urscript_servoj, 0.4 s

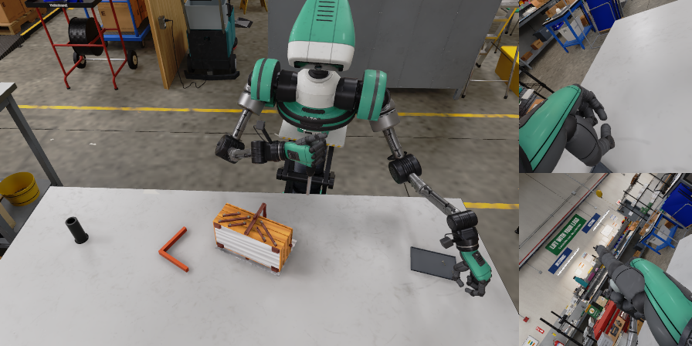R joints 54 18 -32 104 117 -46 41, 442 87 431, -61 76 22, 79 60 13, 0, tips 68 94 79, 21 33 68, 5 30 59, -11 27 55, -27 34 66. L joints 36 31 16 75 10 -69 31, 600 562 49, 18 -9 -98, -64 -77 -5, 0, tips 17 -36 106, 18 -58 108, 7 -44 74, -10 -40 66, -21 -39 59. Torso joints 204. Base. Camera 1273 101 1053, -70 -19 -69, -26 97 -1
servoj([0.9414, 0.3152, -0.5509, 1.8104, 2.0460, -0.8105, 0.7176]) # right
rq_move(255) # right
set_thumb([0.068, 0.094, 0.079]) # right
set_index([0.021, 0.033, 0.068]) # right
set_middle([0.005, 0.030, 0.059]) # right
set_ring([-0.011, 0.027, 0.055]) # right
set_little([-0.027, 0.034, 0.066]) # right
servoj([0.6362, 0.5332, 0.2798, 1.3039, 0.1735, -1.2060, 0.5442]) # left
rq_move(255) # left
set_thumb([0.017, -0.036, 0.106]) # left
set_index([0.018, -0.058, 0.108]) # left
set_middle([0.007, -0.044, 0.074]) # left
set_ring([-0.010, -0.040, 0.066]) # left
set_little([-0.021, -0.039, 0.059]) # left
set_torso([0.204])
set_base([0.000, 0.000, 0.0000])

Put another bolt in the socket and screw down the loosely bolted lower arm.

servoj([0.9449, 0.3167, -0.5518, 1.8104, 2.0447, -0.8122, 0.7187]) # right
set_thumb([0.064, 0.096, 0.080]) # right
set_index([0.022, 0.034, 0.062]) # right
set_middle([0.005, 0.033, 0.057]) # right
set_ring([-0.011, 0.029, 0.051]) # right
set_little([-0.027, 0.035, 0.063]) # right
servoj([0.6717, 0.6348, 0.2800, 1.1603, 0.6693, -1.1896, -0.0990]) # left
rq_move(253) # left
set_thumb([0.017, -0.035, 0.106]) # left
set_index([0.018, -0.059, 0.108]) # left
set_middle([0.006, -0.044, 0.075]) # left
set_little([-0.021, -0.039, 0.060]) # left
set_base([0.000, 0.000, -0.0001])
